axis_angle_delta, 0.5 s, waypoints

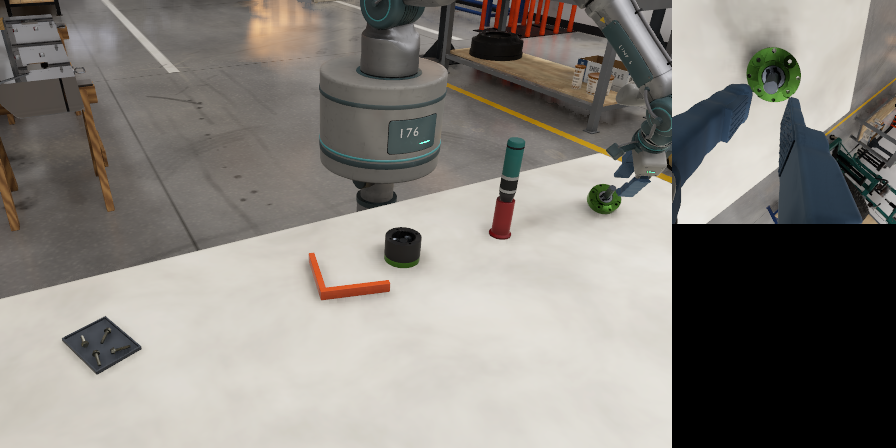R 561 299 105, -49 34 -81, -66 46 59, 32. Base. Camera 1278 -799 635, -77 40 -50, 46 89 1

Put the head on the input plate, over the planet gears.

position: -0.7 -1.0 -1.6; rotation: -0.66 0.35 -0.67 0.8; gripper: 2.6
